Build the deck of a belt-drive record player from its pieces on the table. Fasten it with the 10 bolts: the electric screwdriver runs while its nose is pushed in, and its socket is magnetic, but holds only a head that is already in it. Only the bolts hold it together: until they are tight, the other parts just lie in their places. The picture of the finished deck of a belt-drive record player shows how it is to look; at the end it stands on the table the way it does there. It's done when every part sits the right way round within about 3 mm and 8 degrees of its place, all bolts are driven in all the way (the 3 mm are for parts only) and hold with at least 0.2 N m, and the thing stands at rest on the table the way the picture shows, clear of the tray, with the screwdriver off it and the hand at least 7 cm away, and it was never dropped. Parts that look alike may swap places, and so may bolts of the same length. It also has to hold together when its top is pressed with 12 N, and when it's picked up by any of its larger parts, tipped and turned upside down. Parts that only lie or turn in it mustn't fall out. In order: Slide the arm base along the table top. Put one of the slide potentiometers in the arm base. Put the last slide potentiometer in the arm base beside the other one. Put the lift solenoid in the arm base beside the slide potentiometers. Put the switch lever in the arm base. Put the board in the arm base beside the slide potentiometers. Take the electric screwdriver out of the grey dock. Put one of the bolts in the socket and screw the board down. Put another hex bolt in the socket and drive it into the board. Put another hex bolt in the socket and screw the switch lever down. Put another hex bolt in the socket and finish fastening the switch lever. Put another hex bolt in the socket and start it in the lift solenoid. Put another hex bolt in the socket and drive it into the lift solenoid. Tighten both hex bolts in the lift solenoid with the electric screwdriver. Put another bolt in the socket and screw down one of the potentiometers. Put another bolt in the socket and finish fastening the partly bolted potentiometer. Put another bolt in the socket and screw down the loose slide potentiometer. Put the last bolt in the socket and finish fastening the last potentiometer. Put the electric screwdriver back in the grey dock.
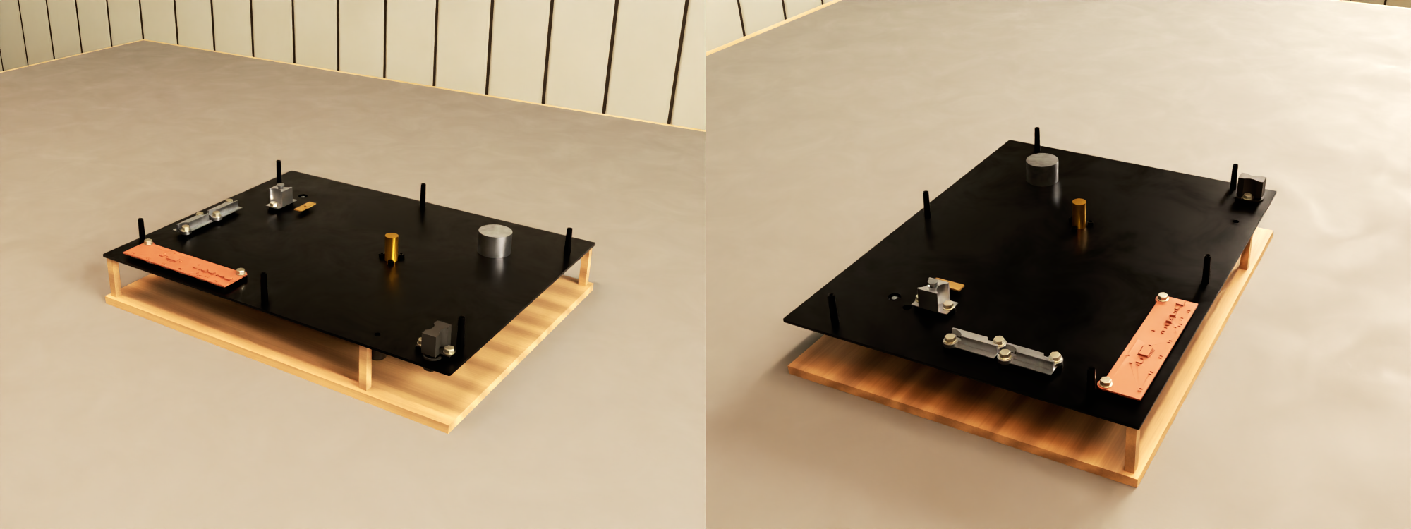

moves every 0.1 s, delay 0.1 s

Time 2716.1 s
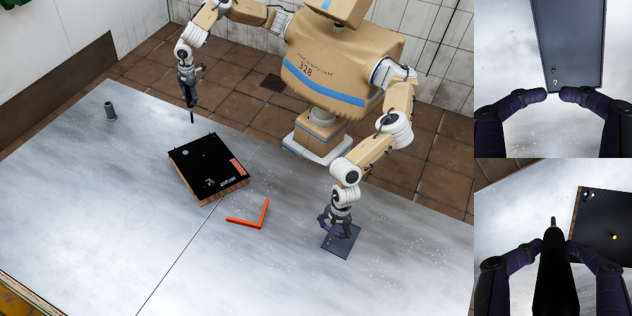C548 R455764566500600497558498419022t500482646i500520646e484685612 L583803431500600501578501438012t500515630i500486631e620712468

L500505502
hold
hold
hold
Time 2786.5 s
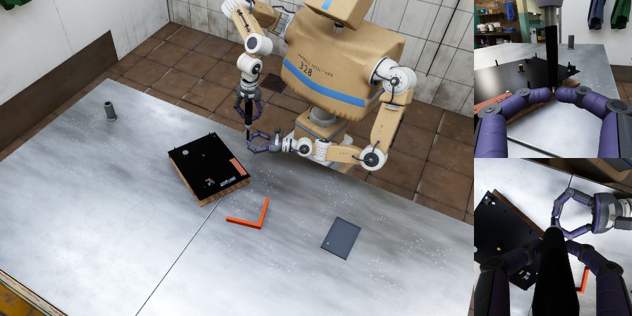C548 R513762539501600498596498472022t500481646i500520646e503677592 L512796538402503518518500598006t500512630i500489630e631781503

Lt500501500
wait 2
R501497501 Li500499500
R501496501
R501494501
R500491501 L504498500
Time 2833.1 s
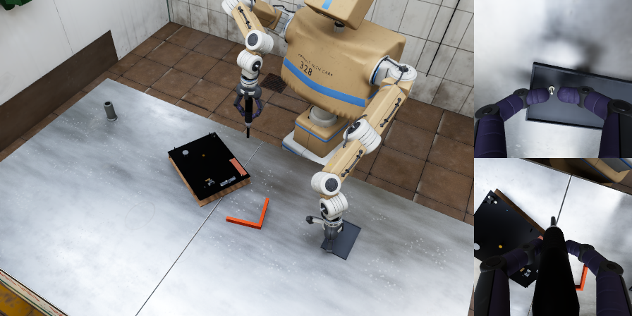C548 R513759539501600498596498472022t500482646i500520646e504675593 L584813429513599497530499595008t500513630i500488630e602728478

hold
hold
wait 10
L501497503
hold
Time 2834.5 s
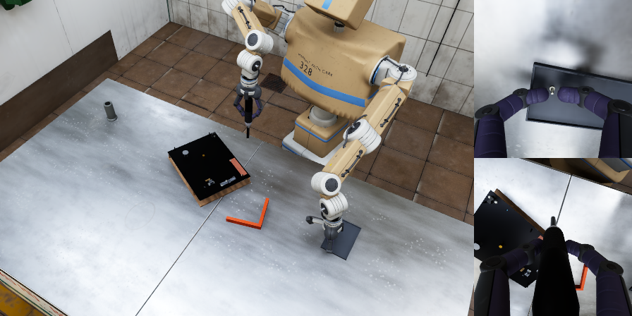C548 R513759539501600498596498472022t500482646i500520646e504675593 L584813429513599497530499595008t500513630i500488631e602728478

hold
hold
hold
hold
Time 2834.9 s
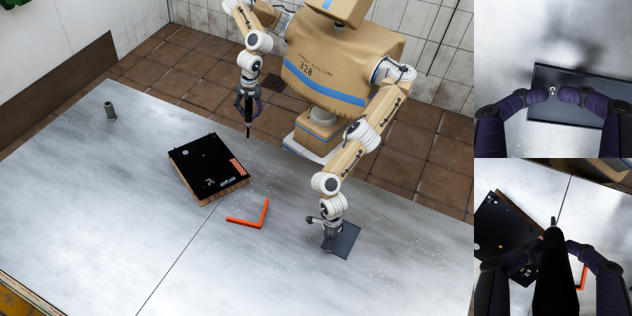C548 R513759539501600498596498472022t500482646i500520646e504675593 L584813429513599497530499595008t500513630i500488631e602728478

hold
hold
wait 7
Lt500495500i500505500
hold
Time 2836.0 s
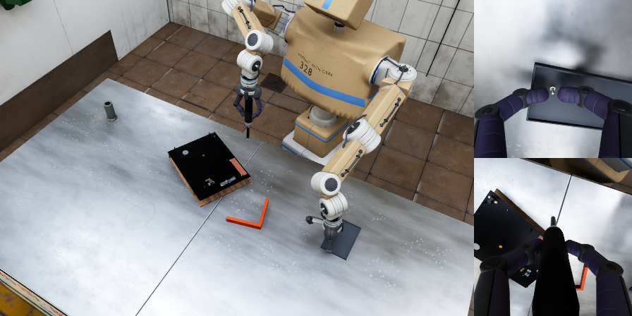C548 R513759539501600498596498472022t500482646i500520646e504675593 L584813429513599497530499595007t500512630i500489631e602728478

Lt500495500i500505500
Lt500496500i500505500
Lt500497500
Lt500501499i500502498
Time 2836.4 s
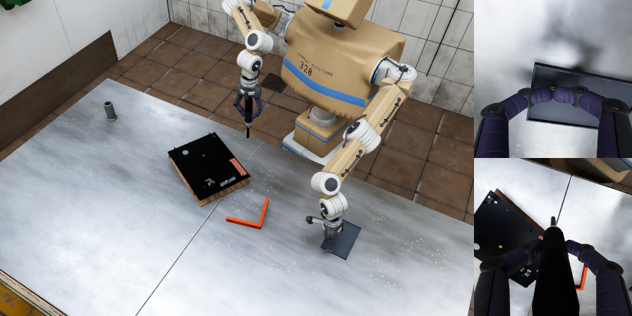C548 R513759539501600498596498472022t500482646i500520646e504675593 L584812429513599497530499595000t500507630i500493631e602728478

Lt500500498i500504496
Li500504497
Lt500497499
Li500503499
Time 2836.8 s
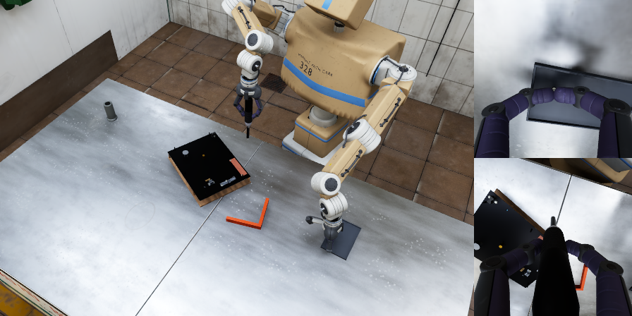C548 R513759539501600498596498472022t500482646i500520646e504675593 L584813429513599497530499595000t500508629i500494630e602728478

hold
hold
Rt500529485
hold
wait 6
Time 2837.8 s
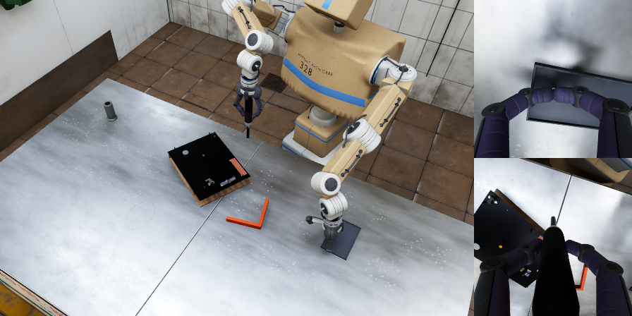C548 R513759539501600498596498472022t500482646i500520646e504675593 L584812429513599497530499595000t500508630i500494630e602728478

hold
hold
hold
hold
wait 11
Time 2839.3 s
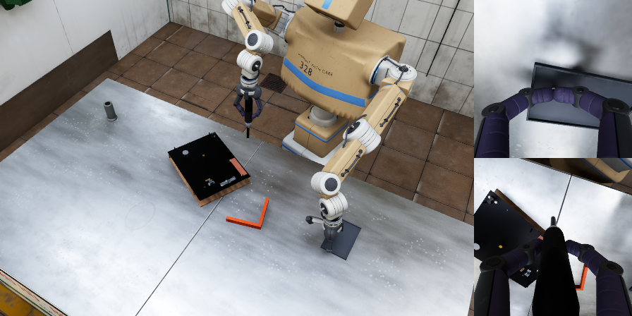C548 R513759539501600498596498472022t500482646i500520646e504675593 L584812429513599497530499595000t500508630i500494630e602728478

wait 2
L502497503500500501500
L503494503500500503500
L506496505502500507500e521491484
L507497507504500511500
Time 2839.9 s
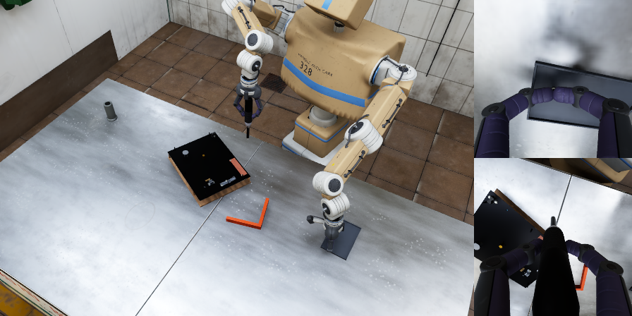C548 R513759539501600498596498472022t500482646i500520646e504675593 L584812429509600498530499595000t500508630i500494631e606726475

L507497506505500516500
L506497505506500521500
L506498506507500523500
L507499506507500524500
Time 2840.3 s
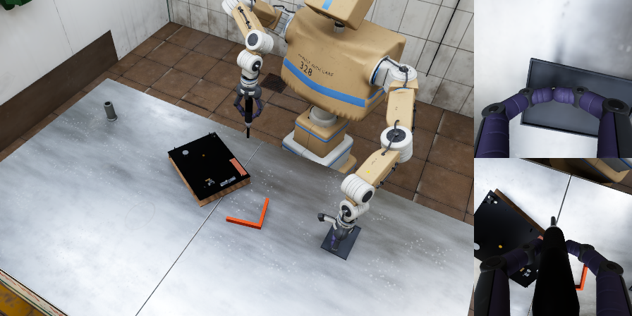C548 R513759539501600498596498472022t500482646i500520646e504675593 L586812430482598506530500595000t500508630i500494631e632724465

L507500506507500524500
L506500506508500524500
L506501506507500523500
L506501506506500521500
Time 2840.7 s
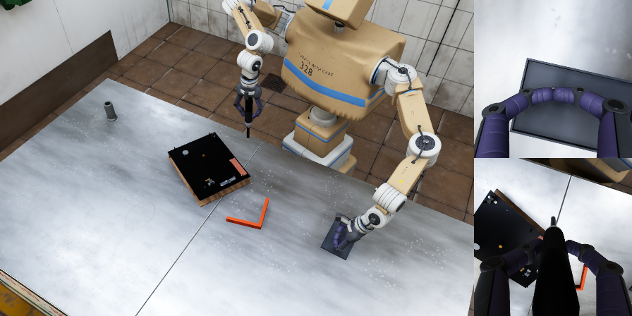C548 R513759539501600498596498472022t500482646i500520646e504675593 L587812431451586515530500595000t500507630i500494631e650730464

L505501505505500517500
L504502504504500511500
L502501504502500507500
L501500503
